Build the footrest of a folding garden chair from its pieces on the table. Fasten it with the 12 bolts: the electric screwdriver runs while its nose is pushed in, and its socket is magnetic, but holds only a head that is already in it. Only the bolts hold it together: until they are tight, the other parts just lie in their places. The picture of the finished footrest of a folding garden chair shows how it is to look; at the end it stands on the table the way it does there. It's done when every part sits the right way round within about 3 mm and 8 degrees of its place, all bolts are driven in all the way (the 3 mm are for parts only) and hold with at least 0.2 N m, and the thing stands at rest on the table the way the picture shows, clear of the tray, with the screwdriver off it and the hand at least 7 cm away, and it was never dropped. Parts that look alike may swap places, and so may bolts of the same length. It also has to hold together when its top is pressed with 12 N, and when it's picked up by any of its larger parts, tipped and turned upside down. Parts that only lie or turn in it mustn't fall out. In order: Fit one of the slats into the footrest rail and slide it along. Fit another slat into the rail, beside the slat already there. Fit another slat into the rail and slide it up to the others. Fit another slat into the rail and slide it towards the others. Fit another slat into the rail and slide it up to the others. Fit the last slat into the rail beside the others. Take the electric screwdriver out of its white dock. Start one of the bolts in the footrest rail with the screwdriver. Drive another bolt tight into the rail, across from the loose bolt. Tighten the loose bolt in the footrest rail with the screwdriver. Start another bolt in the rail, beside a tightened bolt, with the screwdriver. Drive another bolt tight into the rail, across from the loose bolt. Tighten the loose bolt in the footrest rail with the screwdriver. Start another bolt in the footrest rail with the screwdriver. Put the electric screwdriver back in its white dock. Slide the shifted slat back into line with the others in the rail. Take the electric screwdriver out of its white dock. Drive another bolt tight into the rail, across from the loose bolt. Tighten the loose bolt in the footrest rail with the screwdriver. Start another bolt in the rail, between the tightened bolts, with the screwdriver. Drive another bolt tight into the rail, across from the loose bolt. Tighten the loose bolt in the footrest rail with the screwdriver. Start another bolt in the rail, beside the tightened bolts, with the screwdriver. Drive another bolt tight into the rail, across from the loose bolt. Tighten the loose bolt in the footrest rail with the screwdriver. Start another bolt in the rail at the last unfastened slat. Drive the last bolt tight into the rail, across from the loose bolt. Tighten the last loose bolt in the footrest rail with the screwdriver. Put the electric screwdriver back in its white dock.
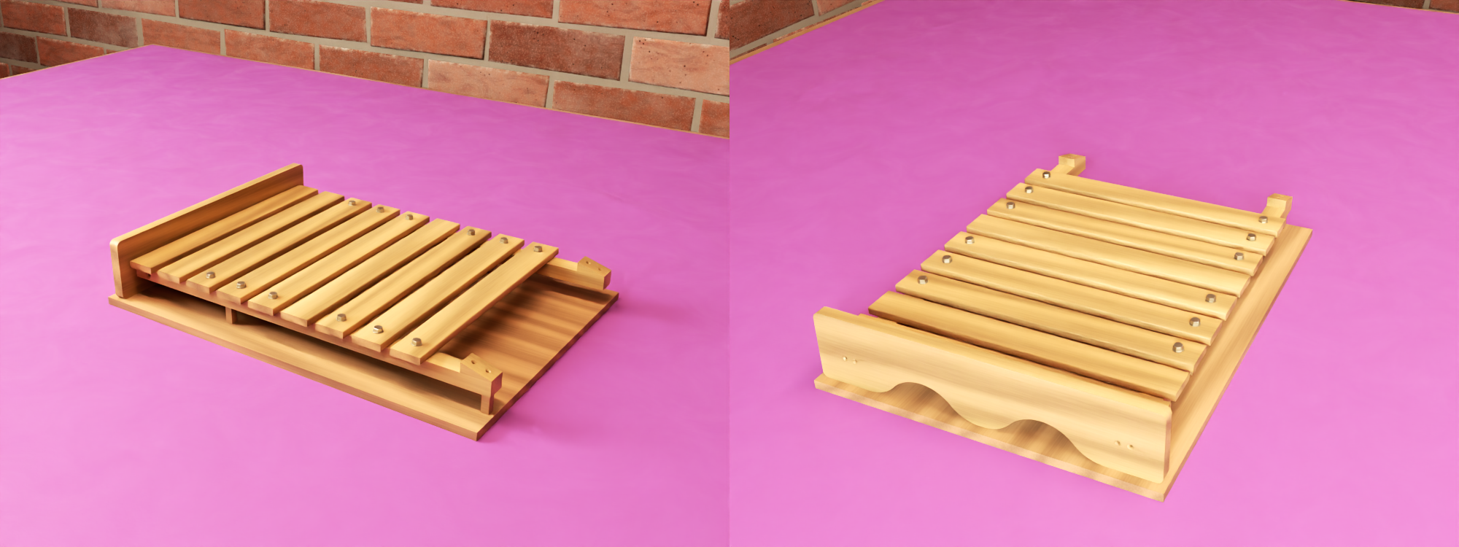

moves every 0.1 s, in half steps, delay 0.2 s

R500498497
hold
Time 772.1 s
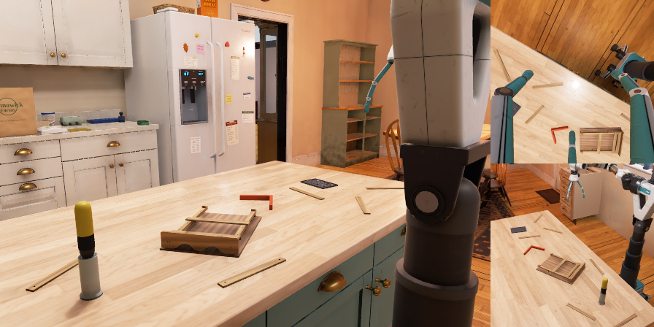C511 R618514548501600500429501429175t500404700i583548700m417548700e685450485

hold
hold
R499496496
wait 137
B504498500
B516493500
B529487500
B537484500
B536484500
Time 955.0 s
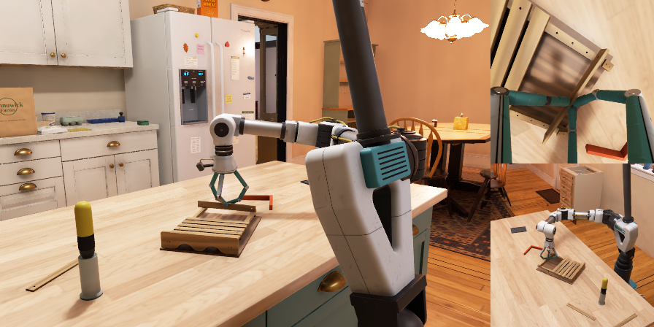C511 R482600560505599516524483596003t500490666i506504665m494504665e567533555

R499500498545500490500
R502502499529500494500
R502506499
R502510499506500498500t500504498i498497498m502497498
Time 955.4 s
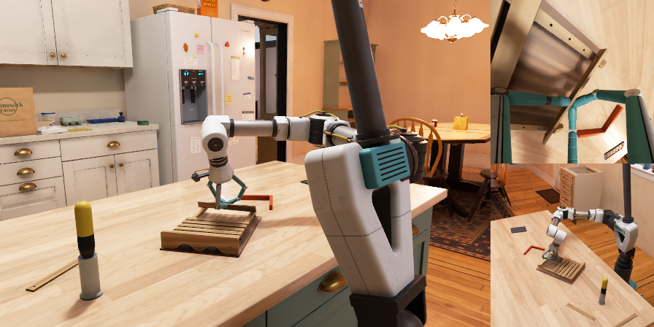C511 R482599562510590543522456587003t500490666i506504665m494504665e560529554

R500508494t500501499i499499499m501499499
R499504493t500499500i501500500m499500500
R498500491t500499500i501500500m499500500
R498500489
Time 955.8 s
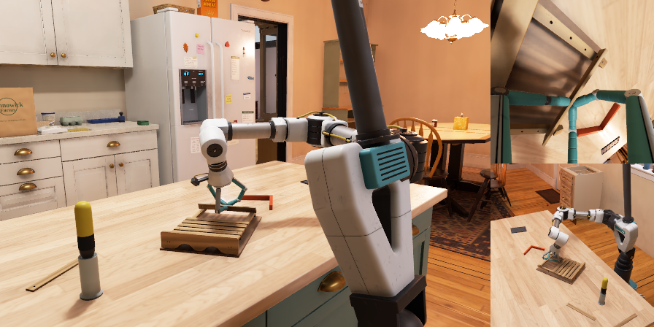C511 R482601562511588545522453586004t500489666i506504665m494504665e559529553

R497498487t500499500i501500500m499500500
R498496486t500498500i503501500m497501500
R498492489t500491500i511506501m489506501
R499488490498500501500t500496500i506503501m494503501
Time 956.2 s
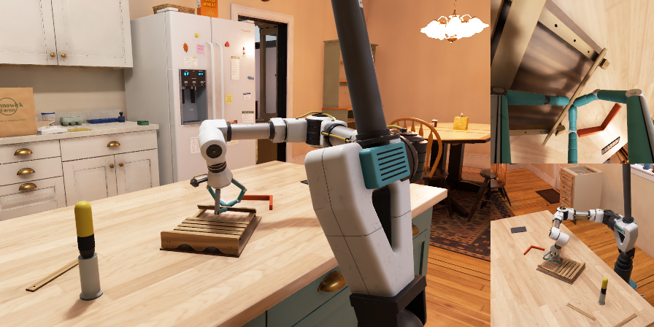C511 R482601560511589545521453586008t500487666i507505665m493505665e558530553

R499488493491500502500t500493501i507504501m493504501
R500490497481500506500i504502501m496502501
R501492502465500509500t500496501i505502501m495502501
R502494506454500511500t500498501i504502501m496502501
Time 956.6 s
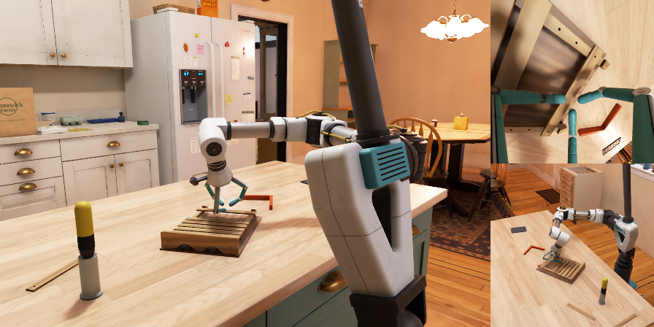C511 R482600559510591541522458588028t500478667i517510667m483510667e559529553

R504494507445500513500
R504496507445500513500t500499500i502501500
R501496507455500512500t500499500
R500496503468500509500
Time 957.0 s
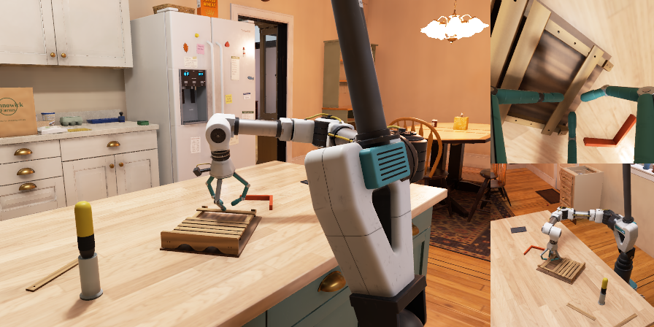C511 R482600558504599514524486596035t500476668i520512668m479512667e567533555

hold
R500496497
hold
hold
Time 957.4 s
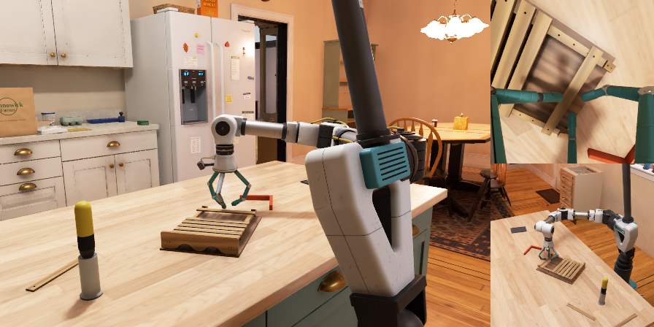C511 R481600558500600500524500597036t500476668i521512667m479512667e570536556

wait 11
R500500497
R499508496500502500500
R499514493
R499516493
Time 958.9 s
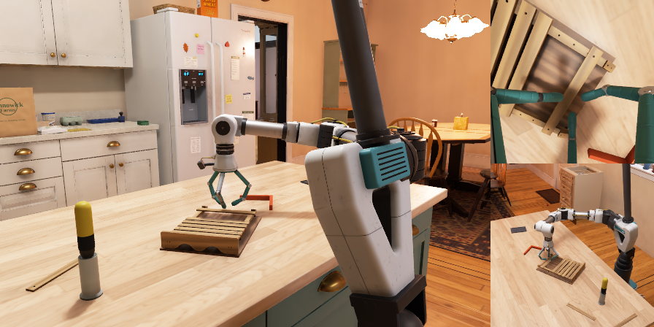C511 R481600558500600500524500597036t500476668i521512667m479512667e570536556

R499514496
R500512497
R500510497
R500506497
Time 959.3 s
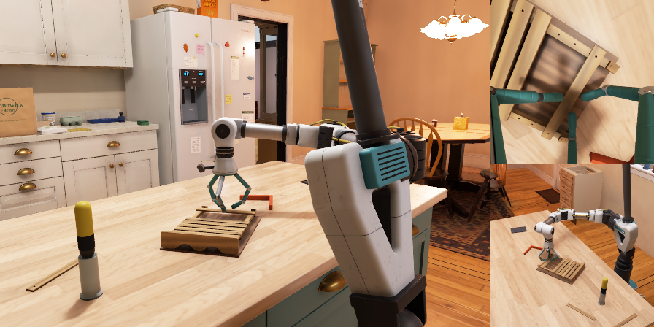C511 R481603558500600500525500597036t500476668i521512667m479512667e570537556

hold
hold
hold
hold
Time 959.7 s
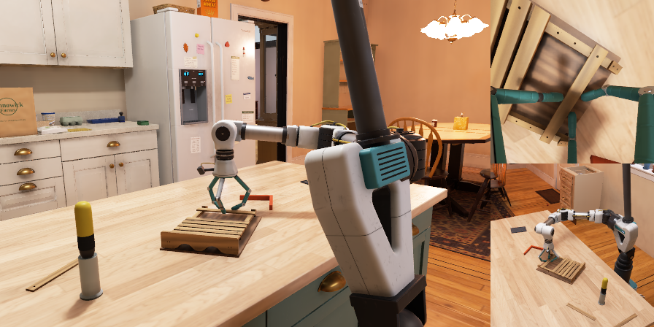C511 R481604558500600500525500597036t500476668i521512667m479512667e570538556

hold
Rt500504500i497498500m503498500
Rt500505500i496497500m504498500
Rt500505500i496498500m504498500
Rt500505500i496498500m504497500
Rt500501499i499499499m501499499
Rt500503498i496497498m504497498
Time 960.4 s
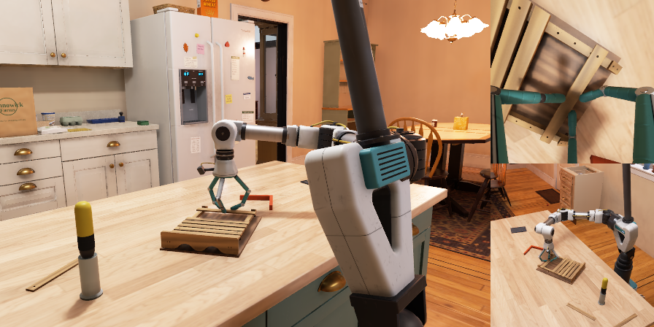C511 R481604557500600500525500597026t500481667i517510667m483510668e570538556

hold
hold
hold
Ri499497499m501497499
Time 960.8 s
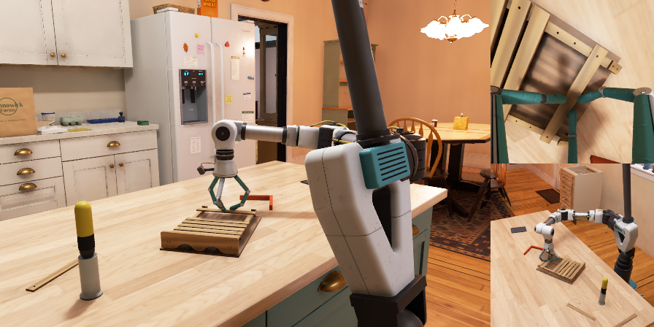C511 R481604558500600500525500597022t500482667i514510667m486510667e570538556

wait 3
Rm500496499
hold
Ri500497499
R499498490
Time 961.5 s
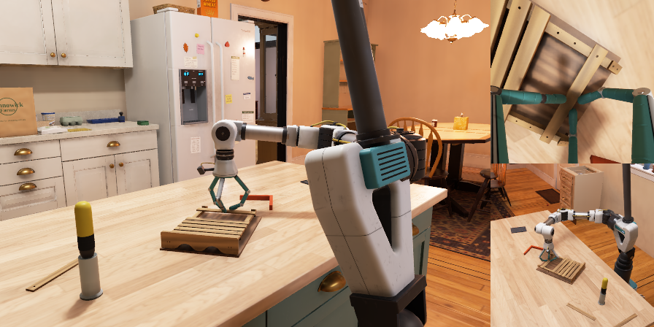C511 R481604558500600500525500597022t500481667i514509666m486509666e570538556

R495498476
R492498460500500500500i499498499m502498499
R490498448
R488500444
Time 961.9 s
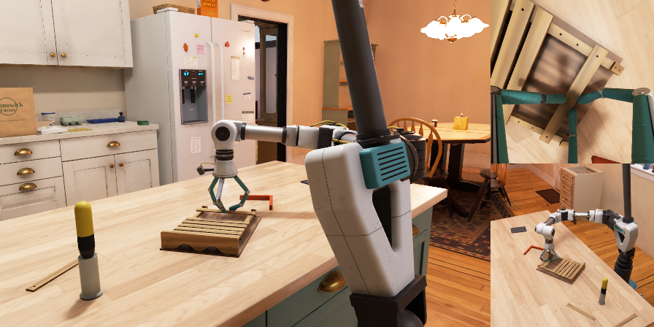C511 R481604556500600500525500597022t500481667i514509666m486509666e570538556

R487500445m501497499
R488498450
R490498461
R492498470
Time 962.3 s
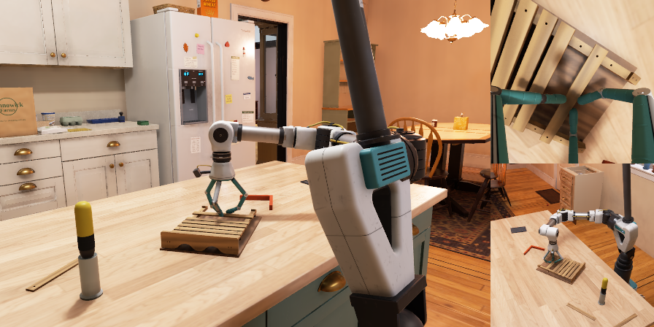C511 R479604547500600500525500597021t500482666i513510666m488510666e567538555

R493498474
R494498478
hold
Ri500497500
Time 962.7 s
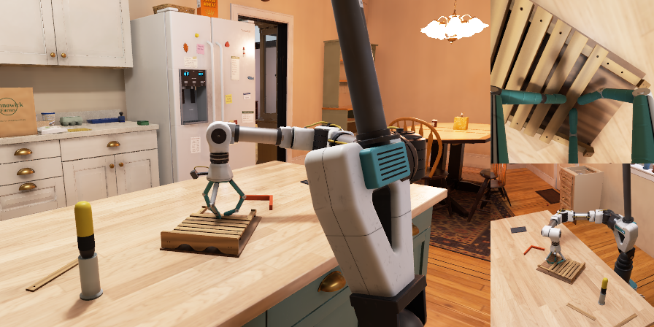C511 R477604542500600499525501597021t500482667i513510666m488510666e565539555

hold
hold
Rm500497499
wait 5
Rt500504499
hold
hold
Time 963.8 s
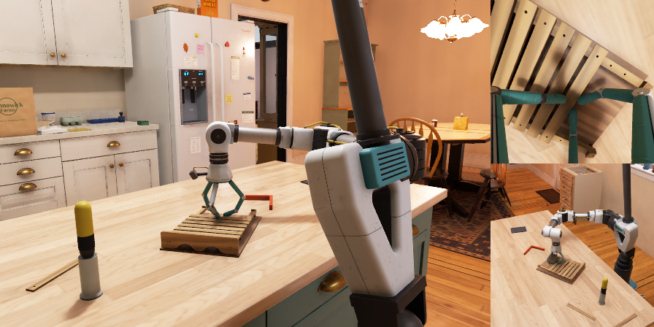C511 R477604541500600499525501597021t500482667i513510666m487509666e565539555

Rt500502499i500498500m500498500
Rt500501500i500499500m500499500
Rt500499500i501500500m499500500
hold
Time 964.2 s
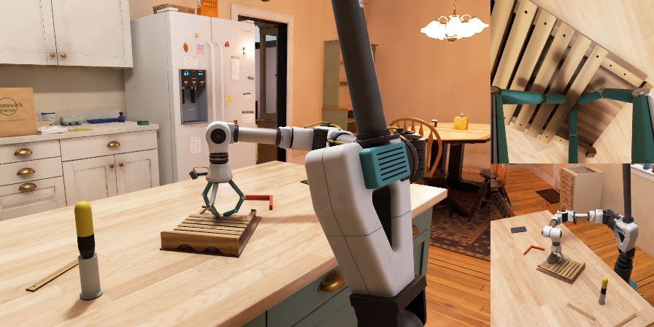C511 R477604541500600499525501597021t500481667i513510666m487509666e565539555

hold
R500496497
R500494497t500498500i501501500m499501500
R500492497
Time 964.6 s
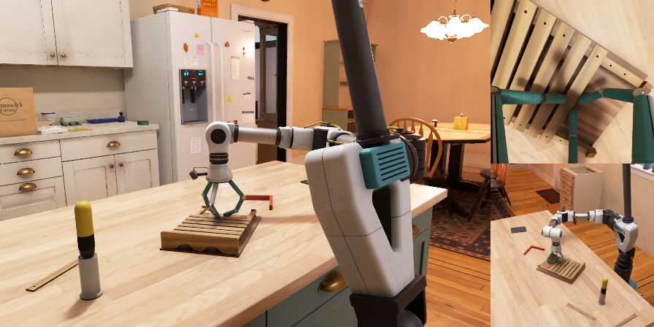C511 R477604541500600499525501597022t500481667i514510666m487510666e565539555

R500488497t500497500i502502500m498501500
R500482497t500499500i503501500m497501500
R500476497t500498501i504501501m495502501
R500472497i504500501m496501501
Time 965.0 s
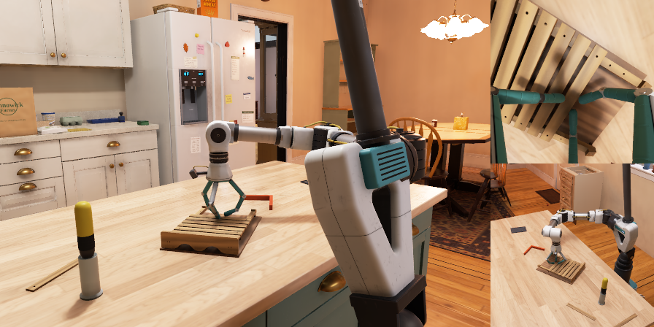C511 R477603541500600499525501597028t500478667i516511666m484511666e565538555

R500474497
hold
R500490497m499500500
hold
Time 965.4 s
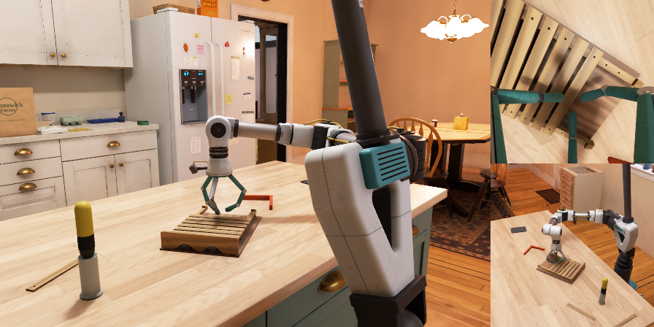C511 R477599541500600499525501597033t500477668i520511667m481512667e564536555

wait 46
R500496497
R500488497
R500480497
R500470497
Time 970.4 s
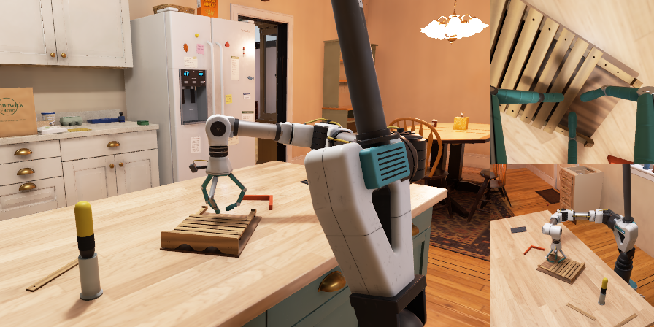C511 R477599541500600499525501597033t500477668i520511667m480512667e564536555

R500464497
R502460496
R500462494
R499474496
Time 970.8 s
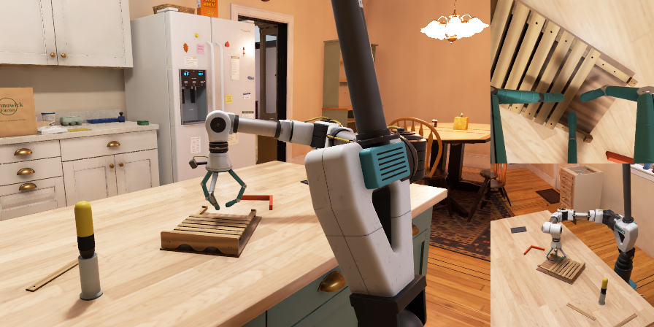C511 R477595541500600499525501597033t500477668i520511667m480512667e564535555

R500486497
hold
hold
R500496497
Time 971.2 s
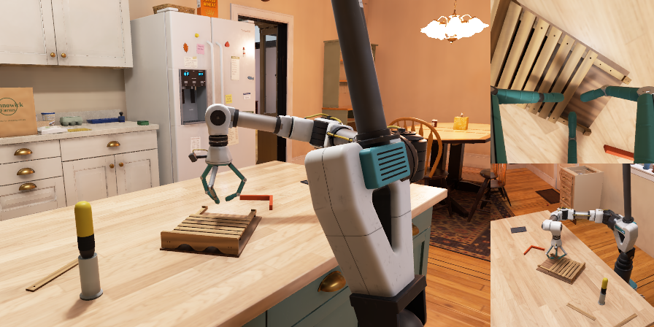C511 R477590541500600499525501597033t500477668i520511667m480512667e564533555

hold
B500502500
B500509500
B500521500
B500535500
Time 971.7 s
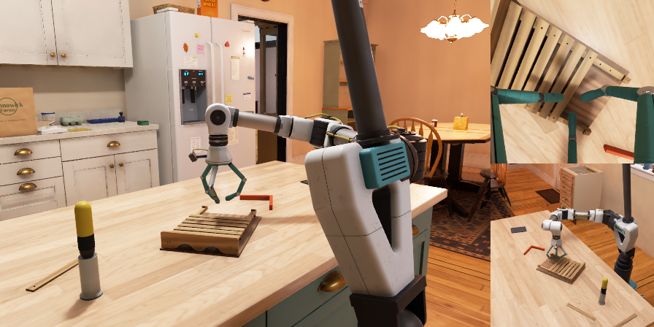C511 R477590541500600499525501597033t500477668i520511667m480512667e563532554

B500547500
B500556500
B500561501
B500562501
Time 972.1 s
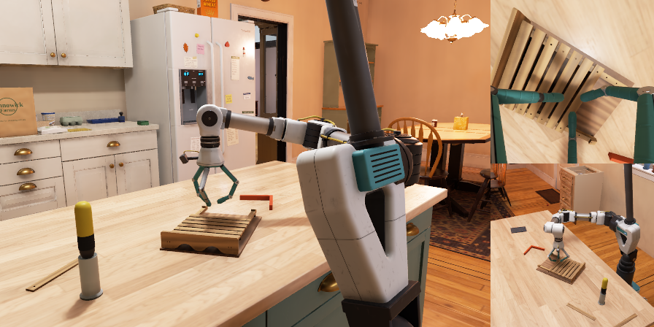C511 R469590532500600499525501597033t500477668i520511667m480512667e552532544

B500559500
B500555500
B500549500
B500542500
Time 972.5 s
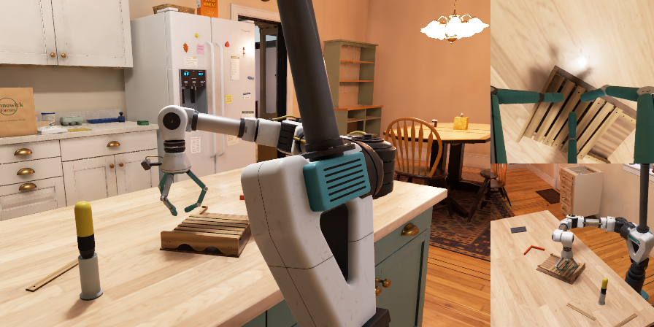C511 R447590510501600500525500597033t500477668i520511667m480512667e535532526

B500532501
B500520501
hold
R507498505498500501500
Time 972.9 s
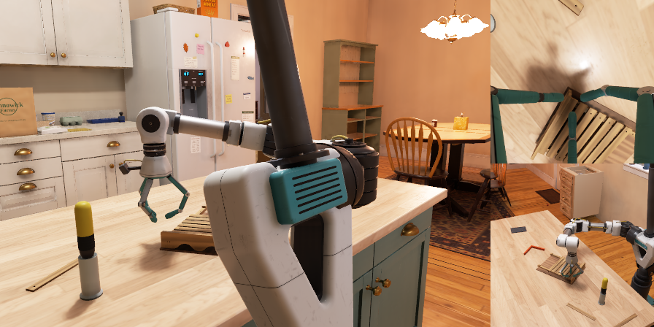C511 R435590498500600500525500597033t500477668i520511667m480512667e521533512

R511500509
hold
hold
hold
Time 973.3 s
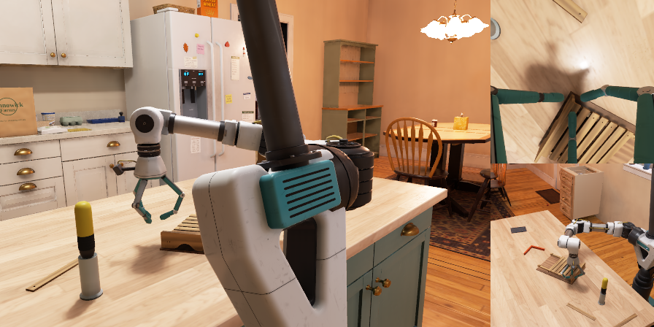C511 R435590499500600499525501597033t500477668i520511667m480512667e522533512

hold
hold
hold
hold
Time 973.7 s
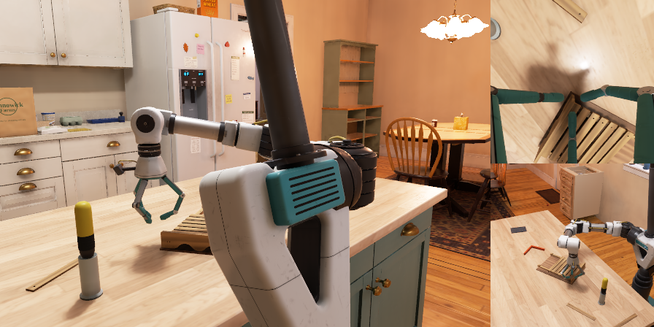C511 R433590496500600499525500597033t500477668i520511667m480512667e520532511

hold
hold
B500500500
hold
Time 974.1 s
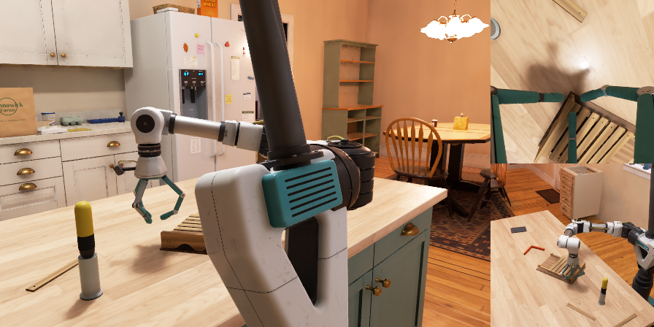C511 R436590499500600499525501597033t500477668i520511667m480512667e522533513

hold
hold
hold
hold
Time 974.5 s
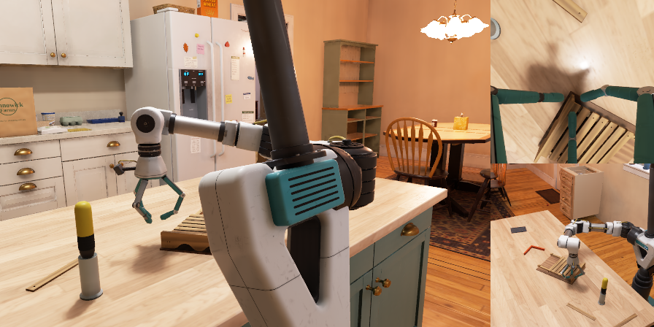C511 R434590497500600499525501597033t500477668i520511667m480512667e521532512

hold
R502498499
hold
hold
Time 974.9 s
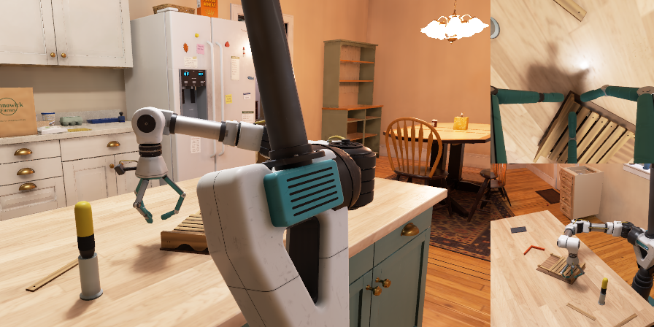C511 R436590499500600499525501597033t500477668i520511667m480512667e522533512

hold
hold
hold
hold
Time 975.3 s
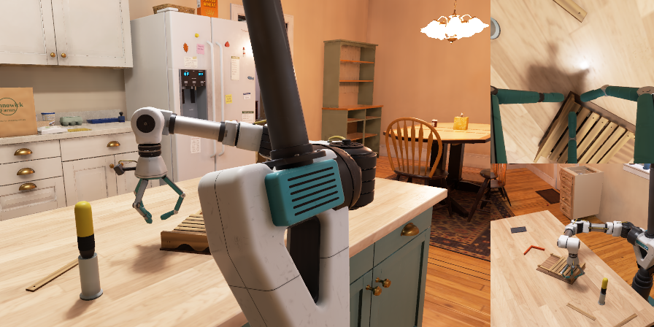C511 R434590498500600499525501597033t500477668i520511667m480512667e521532512

hold
hold
hold
hold
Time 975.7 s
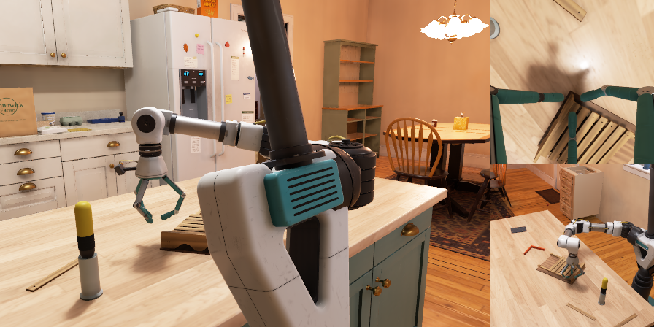C511 R435590498500600499525501597033t500477668i520511667m480512667e522533512

hold
hold
hold
hold
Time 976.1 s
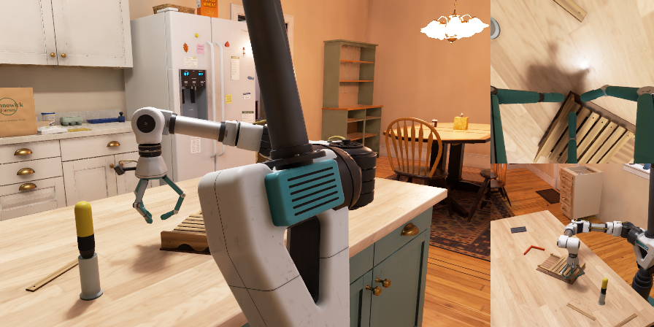C511 R435590498500600499525501597033t500477668i520511667m480512667e521533512

hold
hold
hold
R499498496
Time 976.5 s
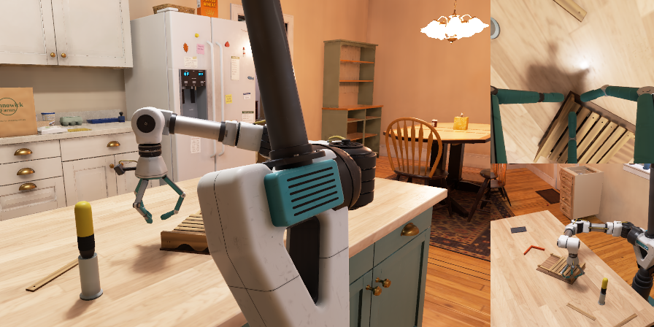C511 R435590498500600499525501597033t500477668i520511667m480512667e521533512

R485502489500490500500
R466506479500478500500t500499500m499500500
R443510467500458500500
R427508458502444499500t500499500i501501500
R419504451503432500500
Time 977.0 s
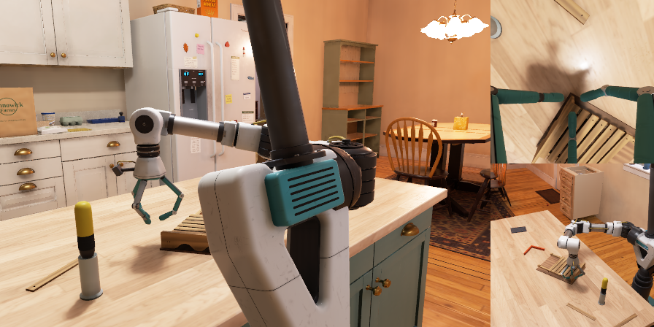C511 R432591496500600499517501598034t500476668i520511667m479512667e517533511

R414500450501426502500t500499500i502501500m499501500
R413498448501422502500
R412498449500420500500
R409498449501420502500
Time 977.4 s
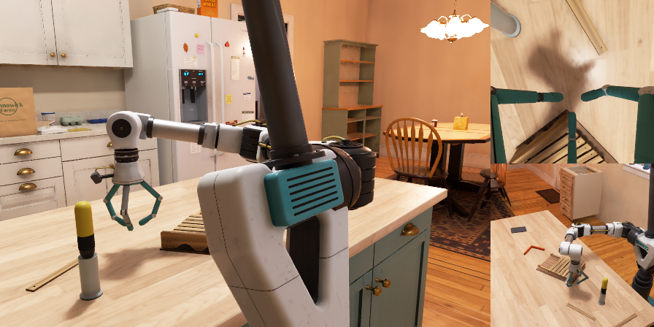C511 R418592489501600499479501598037t500475668i521512667m479512667e502532505

R409498449501420502500
R410502448501420502500
R412506449501422502500
R420516453501428502500
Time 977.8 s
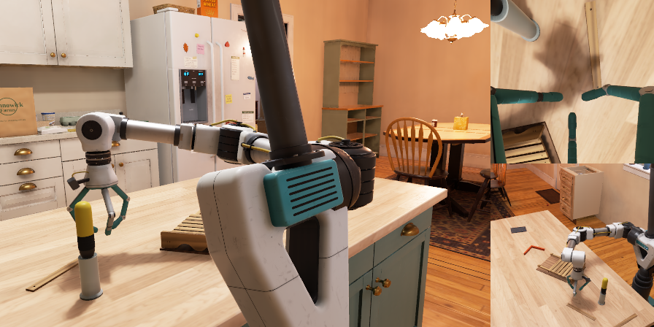C511 R403592481501600500437501577038t500475668i522513667m478513667e487531496

R428524456500438503500
R439542463500452503500
R446554468500464500500
R458558476500476500500
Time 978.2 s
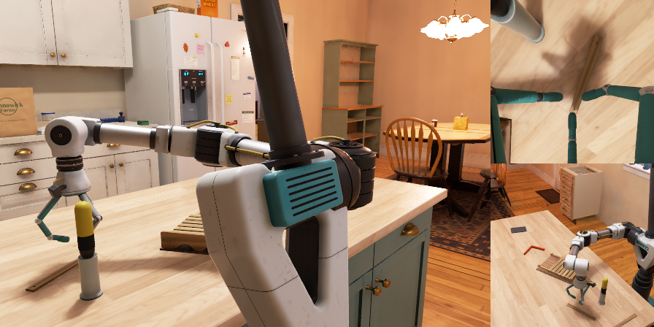C511 R389595473501600500411501546038t500475668i522513667m478513667e476532487

R467550481501484502500
R482532489
R493514492501496502500
hold
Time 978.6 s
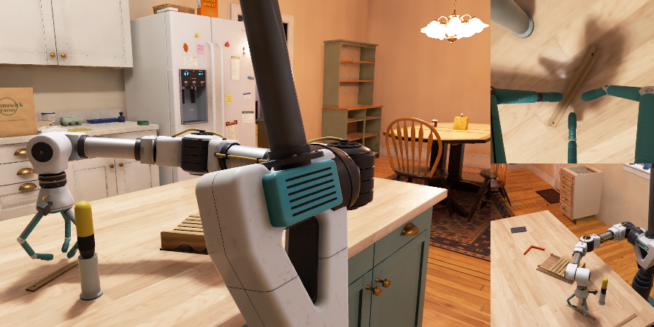C511 R382605470501600500406501533038t500475668i522513667m478513667e470536481

R500498497
hold
hold
hold
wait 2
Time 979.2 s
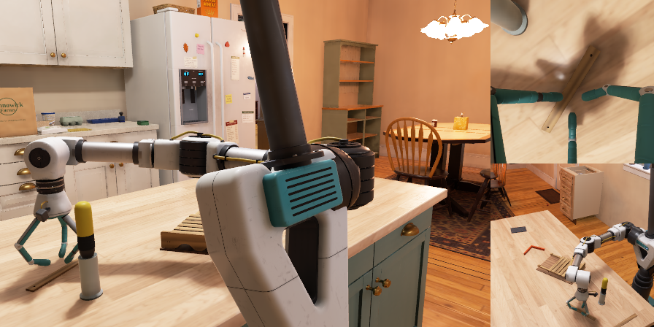C511 R381606469501600500405500532038t500475668i522513667m478513667e470537481

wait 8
R502500496
R502502496
R505506496
R505506496
R505508496
R505508496
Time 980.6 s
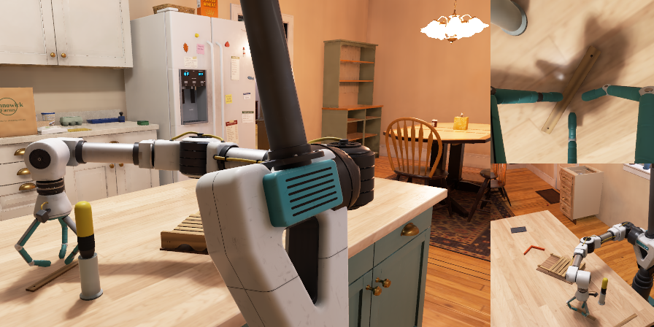C511 R382607469501600500405501532038t500475668i522513667m478513667e471537481

R503508497
R503508497
R503508497
R503510497
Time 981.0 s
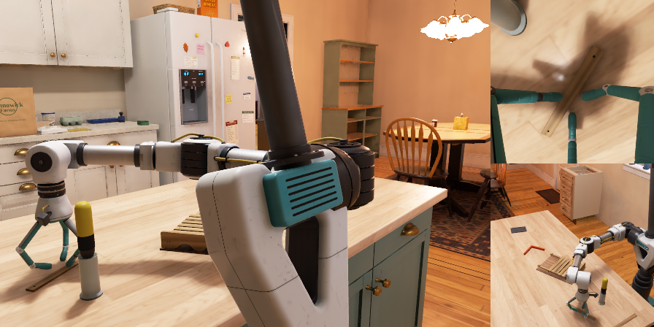C511 R382609469501600500405500532038t500475668i522513667m478513667e471538482

R503510497
R503510497
R502508499
R502508499
